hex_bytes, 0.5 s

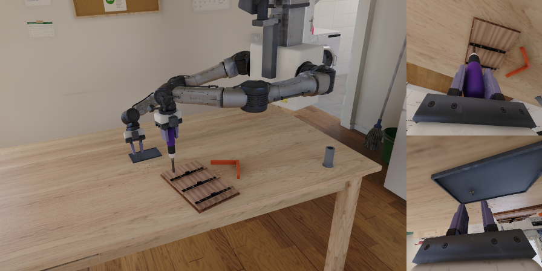R -352 719 1359, 18 87 -47, 93 -1 36, 28. L -157 539 1136, -1 100 0, 79 0 61, 34. Base. Camera 763, -2 43 90, 100 4 0

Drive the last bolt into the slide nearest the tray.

800800800800800800B3A80180784A800800800FC0800800800
